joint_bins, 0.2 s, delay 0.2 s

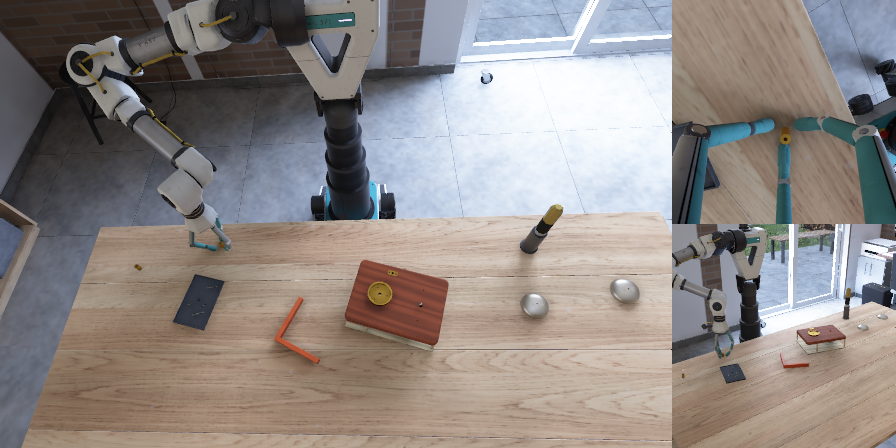R joints 38 82 -75 130 59 -67 -68, 349 -384 773, -1 0 -100, -52 85 0, 27, tips 0 -20 199, 17 10 199, -17 10 199. Torso joints 394. Base. Camera 880 70 1808, -49 -8 -86, -2 100 -9

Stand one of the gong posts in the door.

128 128 128 128 128 128 128 30 128 132 128 125 126 128 131 126 128 128 128 128 128
